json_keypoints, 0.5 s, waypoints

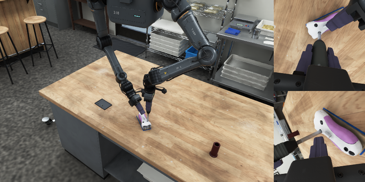R 192 163 81, 34 75 -57, -24 -52 -82, 0. L 213 213 170, 0 0 -100, -99 -15 0, 32. Base. Camera 1221 581 1077, -73 -33 -59, -42 91 2
{"right": {"points": [150.4, 74.0, 150.0, 194.0, 168.6, 89.6, 189.2, 158.2, 73.2]}, "left": {"points": [212.4, 212.9, 289.8, 187.2, 209.1, 169.7, 238.6, 216.8, 169.9]}, "base": [0.0, 0.0, 0.000]}

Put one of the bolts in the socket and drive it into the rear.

{"right": {"points": [154.0, 82.2, 134.4, 197.5, 176.7, 73.7, 192.6, 166.3, 57.4]}, "left": {"points": [212.3, 212.5, 288.2, 192.1, 209.5, 168.1, 233.6, 215.7, 168.3]}, "base": [0.2, 0.0, 0.000]}
